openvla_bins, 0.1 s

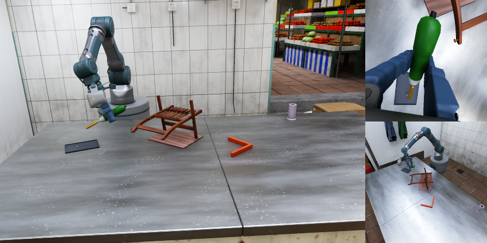R -321 -11 1334, 37 87 33, 26 24 -93, 25. Base. Camera 534, -3 -95 -32

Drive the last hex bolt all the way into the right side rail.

125 140 127 129 135 128 0 128 128 128
